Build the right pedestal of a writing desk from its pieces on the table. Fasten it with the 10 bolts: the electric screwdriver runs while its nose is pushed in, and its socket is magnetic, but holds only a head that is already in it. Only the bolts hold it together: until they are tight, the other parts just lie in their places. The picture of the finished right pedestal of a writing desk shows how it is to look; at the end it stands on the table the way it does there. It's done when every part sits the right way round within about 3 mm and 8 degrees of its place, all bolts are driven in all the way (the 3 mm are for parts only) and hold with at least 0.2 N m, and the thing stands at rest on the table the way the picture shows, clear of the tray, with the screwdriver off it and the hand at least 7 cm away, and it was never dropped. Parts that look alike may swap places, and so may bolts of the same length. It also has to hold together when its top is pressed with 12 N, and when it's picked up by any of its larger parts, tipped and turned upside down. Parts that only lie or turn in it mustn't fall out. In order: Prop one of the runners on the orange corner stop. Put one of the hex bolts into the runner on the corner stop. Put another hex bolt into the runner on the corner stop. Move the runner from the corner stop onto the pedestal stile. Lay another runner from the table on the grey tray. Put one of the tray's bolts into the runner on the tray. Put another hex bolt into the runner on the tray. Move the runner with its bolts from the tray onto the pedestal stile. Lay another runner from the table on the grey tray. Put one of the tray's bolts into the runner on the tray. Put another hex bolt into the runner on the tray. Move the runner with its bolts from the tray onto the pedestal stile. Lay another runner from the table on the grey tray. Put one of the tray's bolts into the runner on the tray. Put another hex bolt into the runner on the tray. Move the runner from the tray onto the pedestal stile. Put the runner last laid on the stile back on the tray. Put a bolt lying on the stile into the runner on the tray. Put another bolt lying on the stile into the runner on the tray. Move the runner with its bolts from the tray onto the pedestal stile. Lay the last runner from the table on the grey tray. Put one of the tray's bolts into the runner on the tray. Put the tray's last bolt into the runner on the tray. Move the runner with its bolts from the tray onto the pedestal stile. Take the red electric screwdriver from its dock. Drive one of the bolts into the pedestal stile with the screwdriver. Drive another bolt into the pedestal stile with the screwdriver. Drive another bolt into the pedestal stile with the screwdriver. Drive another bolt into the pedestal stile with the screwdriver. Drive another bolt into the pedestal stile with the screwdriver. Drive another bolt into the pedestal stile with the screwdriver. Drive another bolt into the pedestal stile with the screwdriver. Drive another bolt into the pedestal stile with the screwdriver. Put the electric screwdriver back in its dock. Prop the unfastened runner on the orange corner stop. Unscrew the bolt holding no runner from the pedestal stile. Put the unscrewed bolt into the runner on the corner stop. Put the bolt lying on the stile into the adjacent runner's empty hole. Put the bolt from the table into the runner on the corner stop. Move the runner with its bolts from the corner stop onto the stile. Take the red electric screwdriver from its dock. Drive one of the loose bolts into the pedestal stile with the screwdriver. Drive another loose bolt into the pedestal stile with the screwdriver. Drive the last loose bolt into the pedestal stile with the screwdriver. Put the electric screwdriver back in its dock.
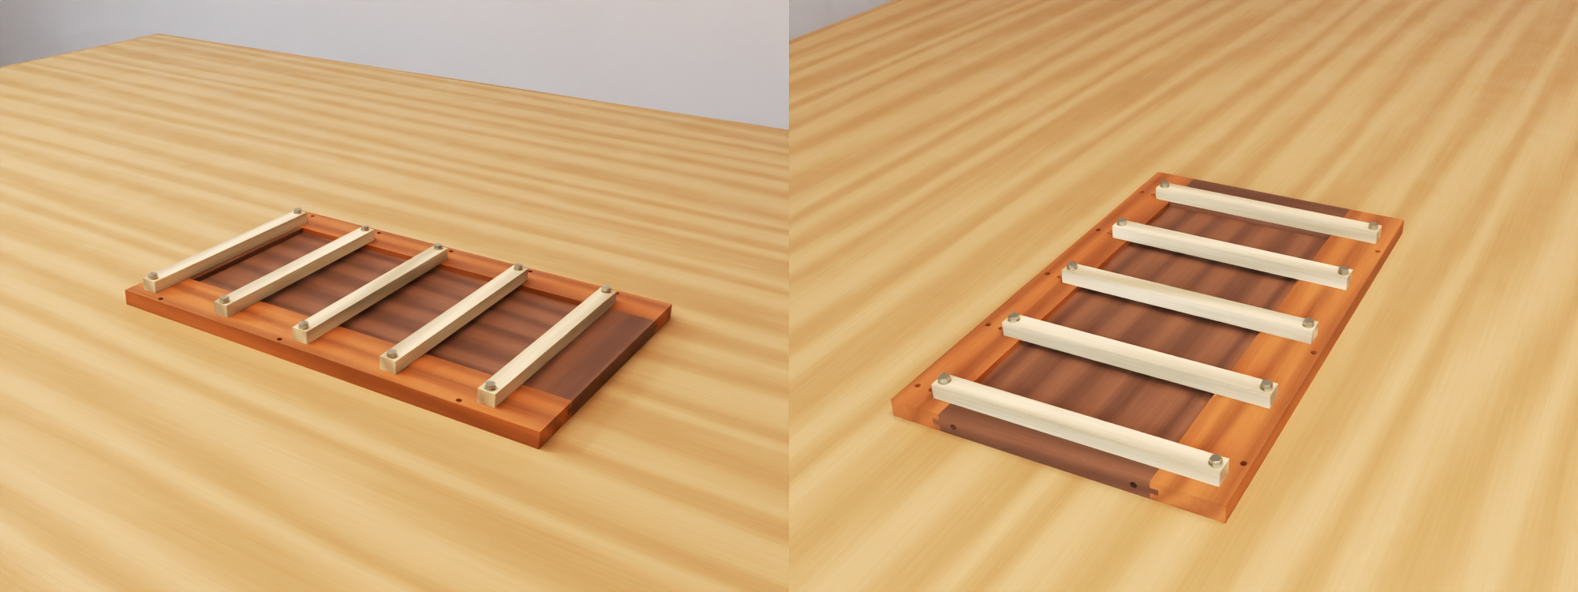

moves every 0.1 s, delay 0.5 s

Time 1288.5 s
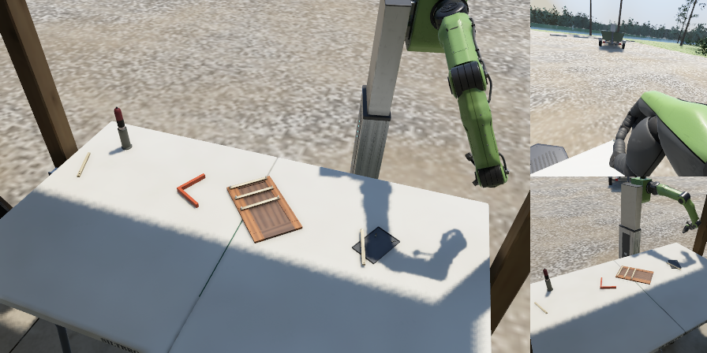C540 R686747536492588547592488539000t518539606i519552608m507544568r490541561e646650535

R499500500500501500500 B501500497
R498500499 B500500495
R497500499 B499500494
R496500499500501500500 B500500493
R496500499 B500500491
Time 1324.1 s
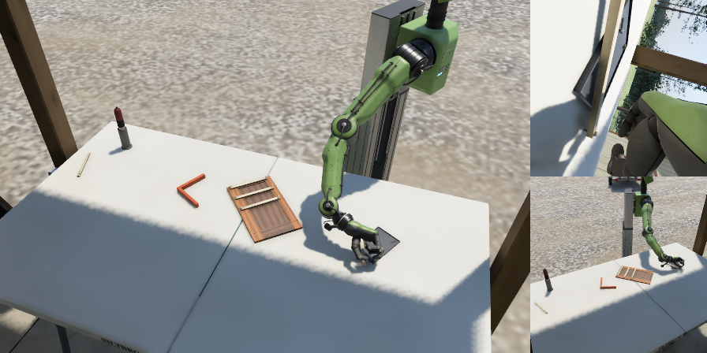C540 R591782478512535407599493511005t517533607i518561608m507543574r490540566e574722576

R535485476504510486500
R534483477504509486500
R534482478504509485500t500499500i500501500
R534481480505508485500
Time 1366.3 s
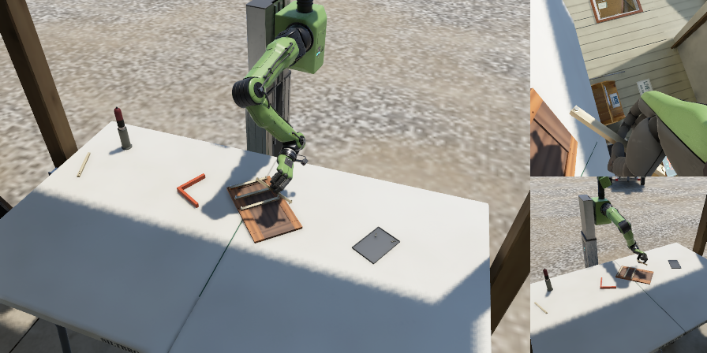C540 R507764544440563451520453414001t518535606i519556608m507544564r490542557e488685582

B498500499
R501499500
hold
hold
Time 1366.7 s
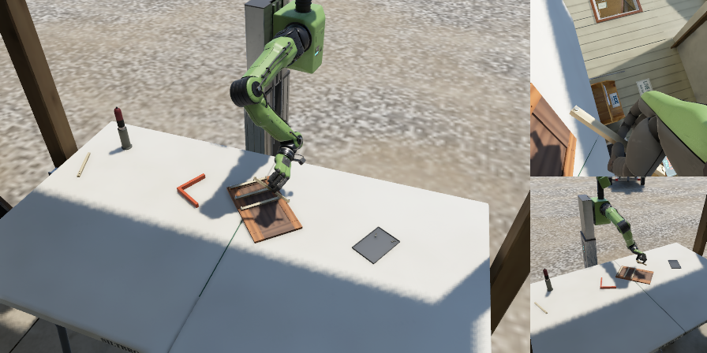C540 R506764544440563451521452414001t518535606i519556608m507544564r490542557e487685582

hold
R500500500
hold
hold
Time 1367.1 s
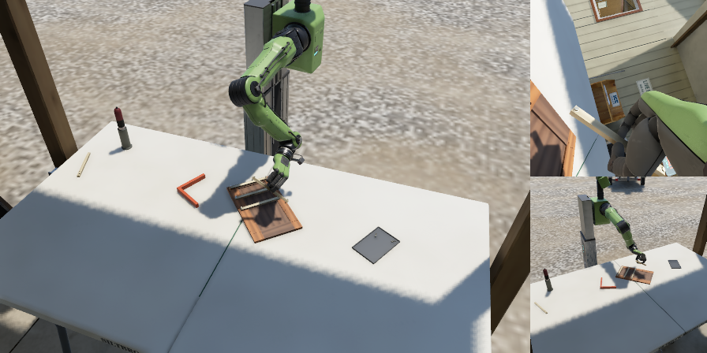C540 R505764545440563451520453414001t518535606i519556608m507544564r490542557e486685583

hold
hold
hold
hold
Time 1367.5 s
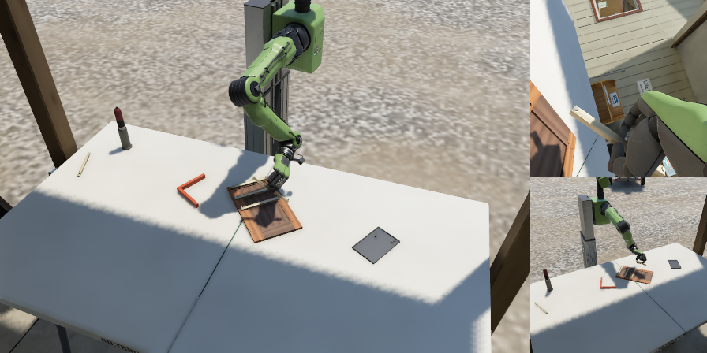C540 R505764544440563451520453414001t518535606i519556608m507544564r490542557e486685583

hold
R500498500
R500492500e500492500
R500483500e500484500
R500476501e500477500
R500473501e500473500
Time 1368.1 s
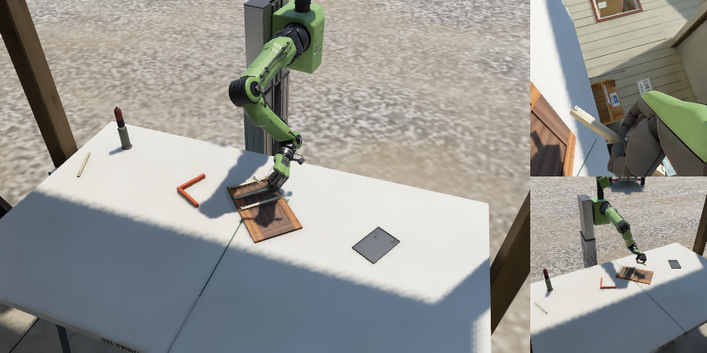C540 R505764544440563451520453414001t518535606i519556608m507544564r490542557e486685583

R500474500e500473500
R499477500e500475500
R499483500e500481500
hold
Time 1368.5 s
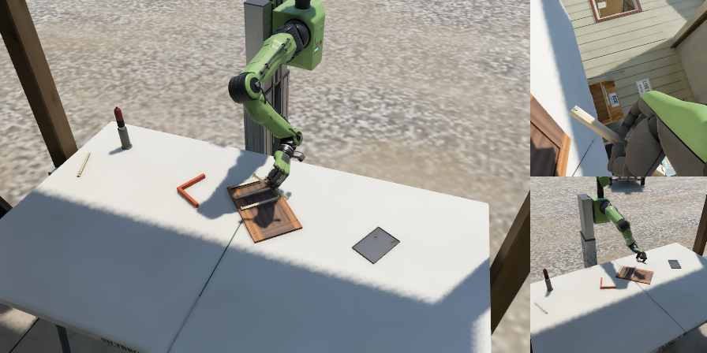C540 R505758544440563451520453414001t518535606i519556608m507544564r490542557e486679583

hold
hold
hold
hold
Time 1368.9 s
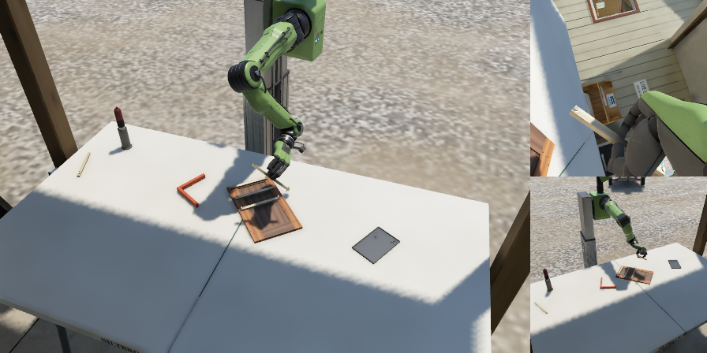C540 R505748544440563451520452414001t518535606i519556608m507544564r490542557e486669583

hold
R500498500
R500492500e500492500
R500484500e500484500
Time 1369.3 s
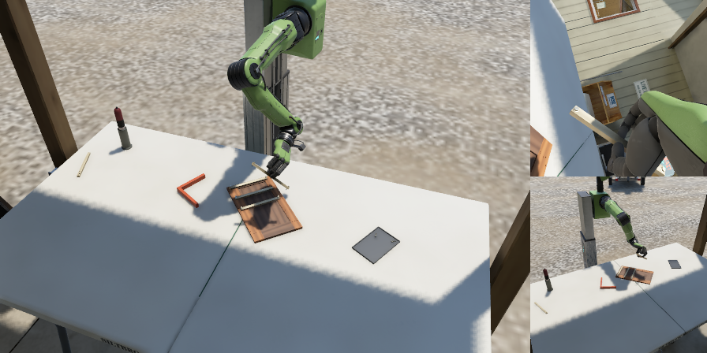C540 R505748544440563451520453414001t518535606i519556608m507544564r490542557e486669583

R500477500e500477500
R500473501e500474500
R500473501e500472500
R499476500e500474500
R499482499e499479500
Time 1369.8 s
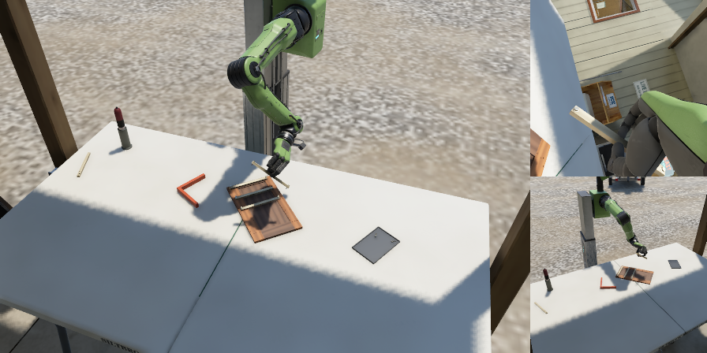C540 R505745544440563451520453414001t518535606i519556608m507544564r490542557e486665583

R499491500
hold
R501500500
hold
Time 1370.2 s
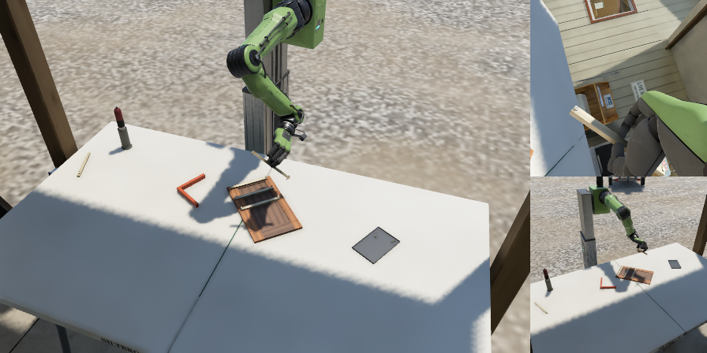C540 R505734544439562450520452415001t518535606i519556608m507544564r490542557e486655583

hold
hold
hold
hold
